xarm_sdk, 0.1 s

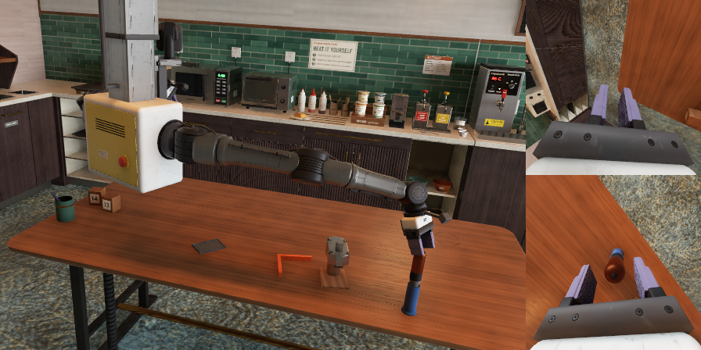R 382 -893 235, -6 -39 -92, -99 14 0, 60. L 526 403 469, 55 15 -82, -79 -21 -57, 20. Base. Camera -910 -1218 867, 76 56 -33, 61 -79 6
right.set_servo_cartesian([381.9, -892.9, 235.3, 180.0, -22.9, -98.2])
right.set_gripper_position(543)
left.set_servo_cartesian([526.0, 402.7, 468.7, -145.0, -0.2, -74.9])
left.set_gripper_position(179)
base.move(0.0, 0.0, 0.0)

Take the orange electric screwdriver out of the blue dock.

right.set_servo_cartesian([382.1, -893.9, 218.3, 180.0, -22.9, -98.2])
left.set_servo_cartesian([526.0, 402.7, 468.7, -145.1, -0.3, -75.0])
